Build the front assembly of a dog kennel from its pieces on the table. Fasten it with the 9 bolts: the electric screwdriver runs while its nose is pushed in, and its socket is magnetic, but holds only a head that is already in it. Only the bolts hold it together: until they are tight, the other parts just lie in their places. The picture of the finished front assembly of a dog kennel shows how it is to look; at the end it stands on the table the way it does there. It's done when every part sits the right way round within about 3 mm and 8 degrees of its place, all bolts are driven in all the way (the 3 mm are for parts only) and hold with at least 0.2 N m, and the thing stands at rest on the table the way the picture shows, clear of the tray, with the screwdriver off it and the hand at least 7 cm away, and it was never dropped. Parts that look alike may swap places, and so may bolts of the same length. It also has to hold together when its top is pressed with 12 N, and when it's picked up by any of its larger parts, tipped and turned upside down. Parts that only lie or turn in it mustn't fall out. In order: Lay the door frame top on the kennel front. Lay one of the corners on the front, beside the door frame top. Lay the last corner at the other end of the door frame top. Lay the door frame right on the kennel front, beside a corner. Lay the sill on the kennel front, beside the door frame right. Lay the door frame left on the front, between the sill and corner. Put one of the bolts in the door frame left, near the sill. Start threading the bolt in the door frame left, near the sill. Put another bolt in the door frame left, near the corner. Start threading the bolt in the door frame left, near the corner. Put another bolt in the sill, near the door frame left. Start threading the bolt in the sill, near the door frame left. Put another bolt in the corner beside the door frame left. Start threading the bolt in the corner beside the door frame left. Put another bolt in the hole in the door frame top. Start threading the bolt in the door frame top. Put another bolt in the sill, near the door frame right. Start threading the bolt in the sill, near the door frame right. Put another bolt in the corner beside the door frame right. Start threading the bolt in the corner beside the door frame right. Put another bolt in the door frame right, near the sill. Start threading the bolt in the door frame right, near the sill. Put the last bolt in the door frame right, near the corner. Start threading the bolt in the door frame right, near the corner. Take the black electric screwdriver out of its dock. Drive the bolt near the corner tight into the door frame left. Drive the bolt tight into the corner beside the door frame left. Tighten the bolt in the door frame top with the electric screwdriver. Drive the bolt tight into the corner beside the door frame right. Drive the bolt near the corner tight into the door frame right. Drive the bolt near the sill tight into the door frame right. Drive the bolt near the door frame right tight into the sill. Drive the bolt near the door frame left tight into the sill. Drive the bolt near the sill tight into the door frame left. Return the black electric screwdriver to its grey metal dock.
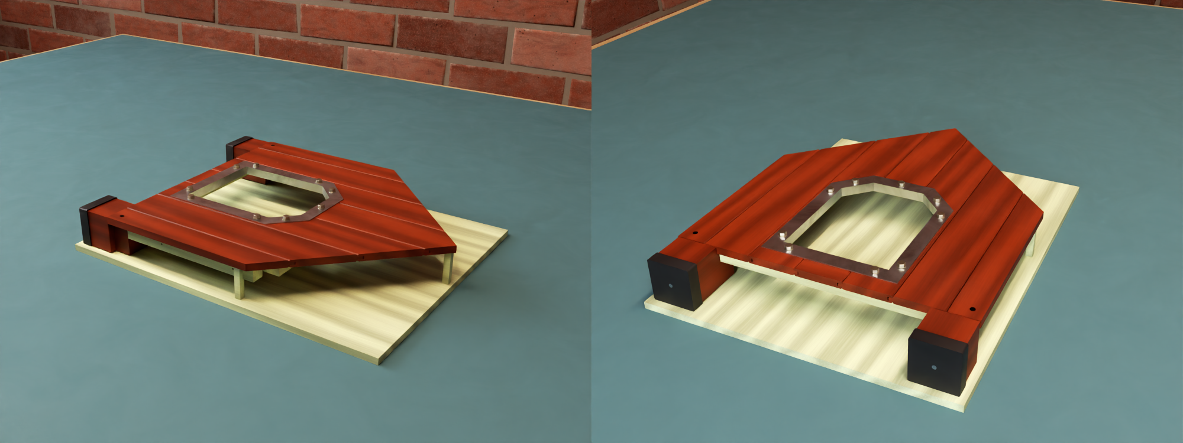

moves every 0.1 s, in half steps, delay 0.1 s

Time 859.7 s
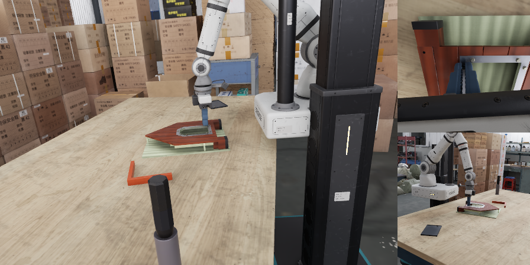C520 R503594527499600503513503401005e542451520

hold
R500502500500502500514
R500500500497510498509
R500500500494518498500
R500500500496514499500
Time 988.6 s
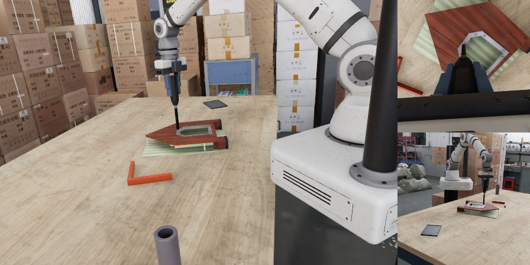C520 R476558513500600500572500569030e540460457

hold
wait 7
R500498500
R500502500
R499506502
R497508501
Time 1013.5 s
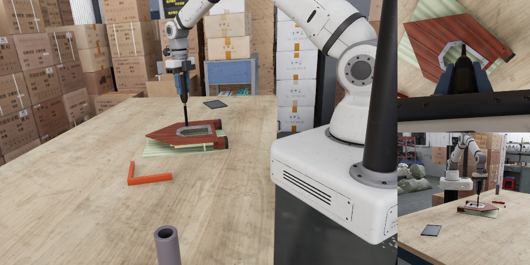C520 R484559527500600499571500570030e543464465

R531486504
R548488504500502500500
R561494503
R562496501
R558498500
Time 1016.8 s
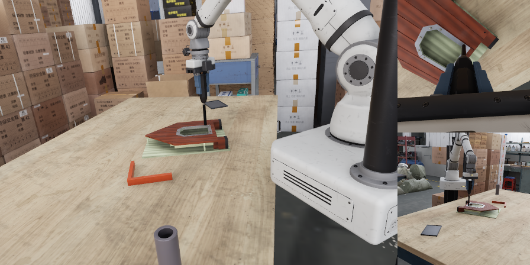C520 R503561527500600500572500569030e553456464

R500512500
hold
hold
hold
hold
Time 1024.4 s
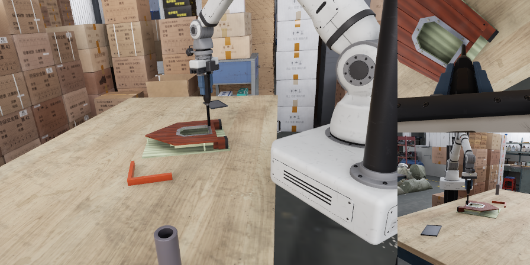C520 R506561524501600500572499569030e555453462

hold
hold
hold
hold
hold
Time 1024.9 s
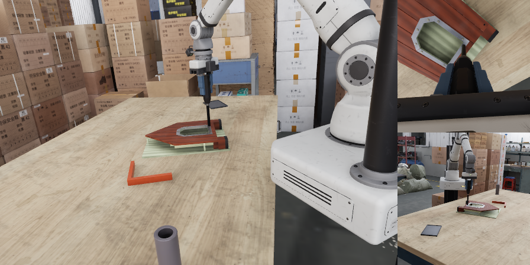C520 R506561524501600500572499569030e555453462

hold
hold
hold
hold
hold
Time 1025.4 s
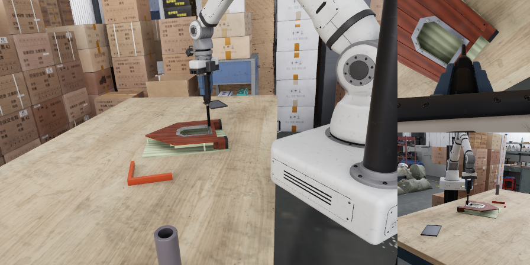C520 R506561524501600500572499569030e555453462

hold
hold
hold
hold
hold
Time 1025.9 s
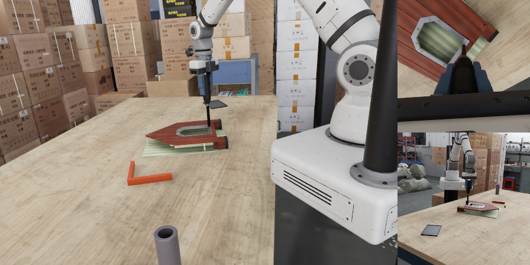C520 R506561524501600500572499569030e555453462

hold
hold
hold
hold
hold
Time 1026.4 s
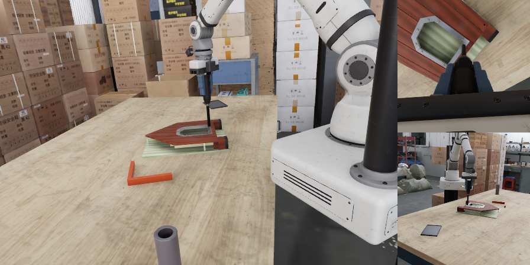C520 R506561524501600500572499569030e555453462

hold
hold
hold
hold
hold
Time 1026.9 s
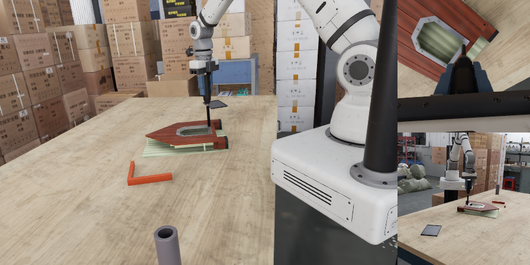C520 R506561524501600500572499569030e555453462

hold
R500506500
R500502500
R500500500499498502500
R501498498499496502500
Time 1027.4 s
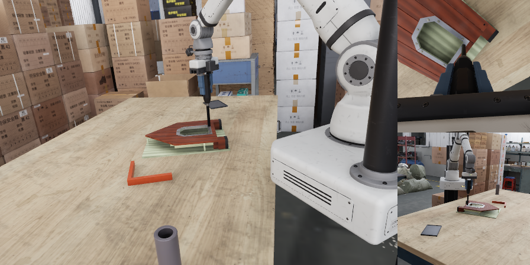C520 R506561524501600500572500570030e555453462

R501498498
R501498498
R500494500
R500492500
hold
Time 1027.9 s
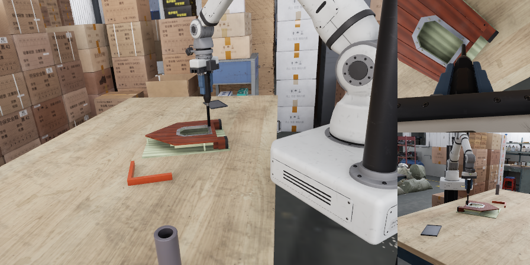C520 R506560524500600500571500570030e555453461

hold
hold
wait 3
R501494496
R500488490500502500500
R498486477
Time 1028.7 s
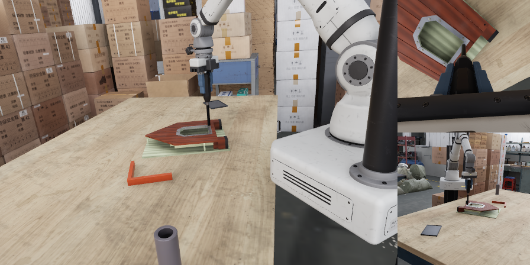C520 R506560524500600500571500570030e556452461

R502486458500504500500
R504490440
R505494431
R506500441
R504504459
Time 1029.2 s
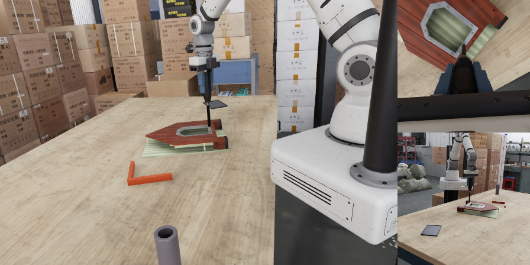C520 R507557512500600500573500569030e558446454

R502502479
R501502491
hold
hold
hold
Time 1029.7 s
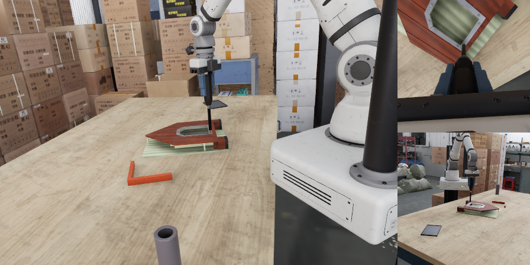C520 R507558506500600500573500569030e558445451

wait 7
R502500501
R502502501
R500504500
R500506500
R500506500
R500506500
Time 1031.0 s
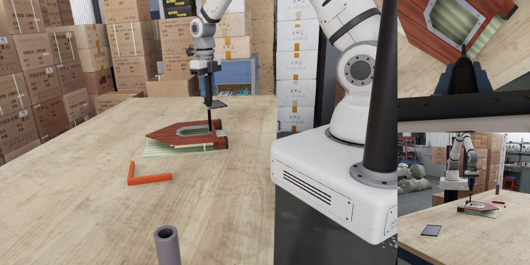C520 R507560506500600500573500569030e558445451

R500506500
R500508500
R500510500
R500510500
hold
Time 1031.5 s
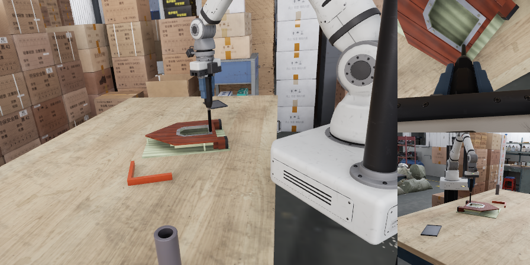C520 R507561507500600499573500569030e557446452

R500510500
R502510501
R503510499
R502510501
hold
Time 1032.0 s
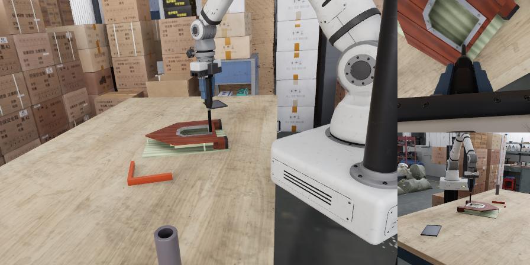C520 R507561507500600499573501569030e557446452

hold
hold
hold
R500510500
hold
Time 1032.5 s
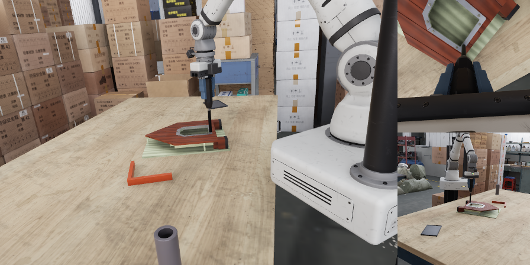C520 R507561507500600499573501569030e557446452

hold
hold
hold
hold
hold
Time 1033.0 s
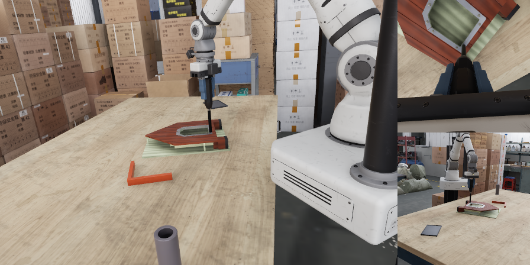C520 R507562507500600499573500569030e557446452

hold
hold
hold
hold
hold
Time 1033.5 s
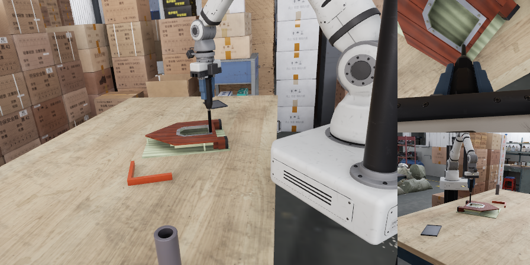C520 R507562507500600499573500569030e557446452

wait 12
R500506500
R500502500500498500500
R499498497
R499498497500498500500
R501498498500496500500
R500496500
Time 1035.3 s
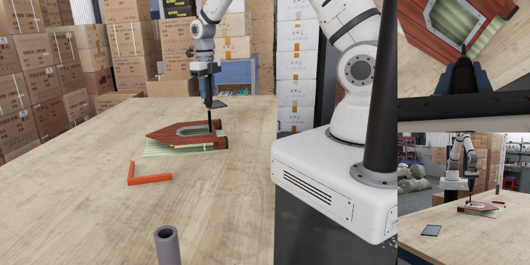C520 R507561506500600500571500570030e557446452

R500494500
R501492498
R501490498
hold
hold
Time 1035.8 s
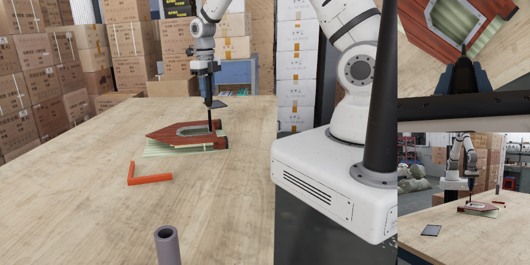C520 R507559506500600499571500571030e558445451

hold
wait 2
R498496499
R496492495500502500500
R492488490
R488488485500504500500
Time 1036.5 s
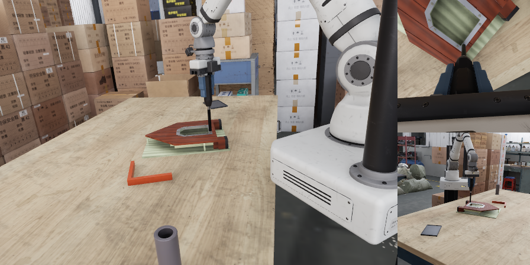C520 R507559506500600499571500570030e558445451

R488492482
R488498485
R492502490
hold
hold
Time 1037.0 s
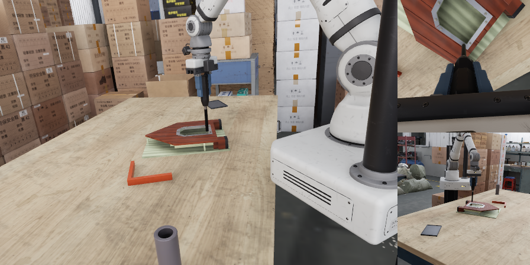C520 R504558503500600499572500569030e557445449

hold
hold
hold
R500498500
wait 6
R500500500
R499502502
R499504502
R502506501
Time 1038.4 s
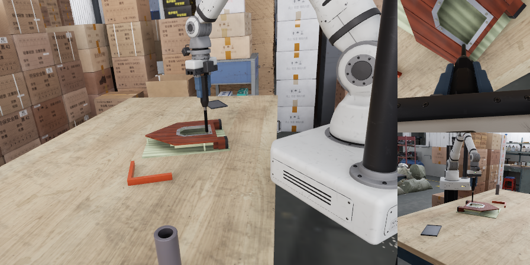C520 R504559503500600499572500569030e556445450

R502506501
R500504500
R500508500
R500510500
R500510500
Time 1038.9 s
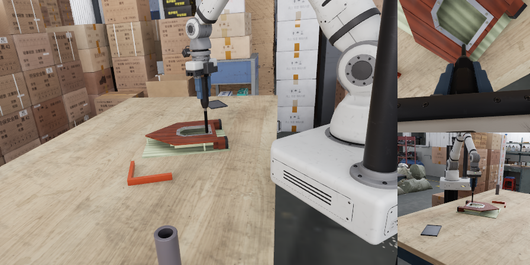C520 R504560503500600499572500569030e556445450

R500510500
R500510500
R500510500
hold
R500510500
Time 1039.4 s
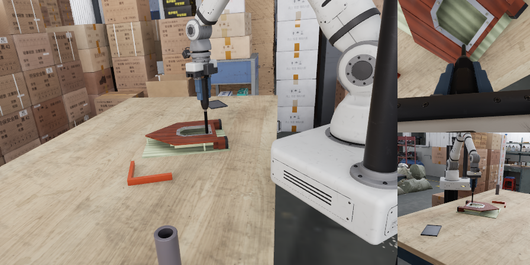C520 R504561503500600499572500569030e556446451

R500510500
R500510500
hold
R500510500
hold
